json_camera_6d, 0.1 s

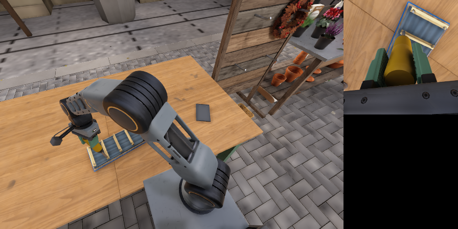R -353 115 608, -10 78 62, -93 -29 22, 36. Base. Camera 774, 0 -61 -79
{"arm": {"position": [-0.353, 0.115, 0.608], "rotation": [-0.351, 0.554, -0.755, -0.932, -0.289, 0.220], "gripper": 0.036}, "base": [0.000, 0.000, 0.000]}

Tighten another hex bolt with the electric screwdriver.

{"arm": {"position": [-0.352, 0.118, 0.611], "rotation": [-0.350, 0.555, -0.754, -0.932, -0.290, 0.219], "gripper": 0.026}, "base": [0.000, 0.000, 0.000]}
